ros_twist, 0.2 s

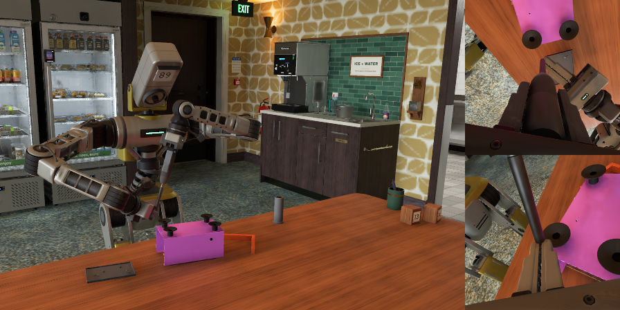R 363 -113 923, -48 72 -49, 86 48 -14, 1. L 355 -55 1072, 2 -31 -95, 81 -56 19, 32. Base. Camera 1692 -629 1411, -83 52 -20, 53 85 2

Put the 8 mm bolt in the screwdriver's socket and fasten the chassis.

right_twist: {linear: {x: 0.000, y: 0.000, z: 0.000}, angular: {x: 0.00, y: 0.00, z: 0.00}}
right_gripper: {position: 0.000}
left_twist: {linear: {x: 0.000, y: 0.000, z: 0.000}, angular: {x: 0.00, y: 0.00, z: 0.00}}
left_gripper: {position: 0.022}
cmd_vel: {linear: {x: 0.000, y: 0.000}, angular: {z: 0.00}}
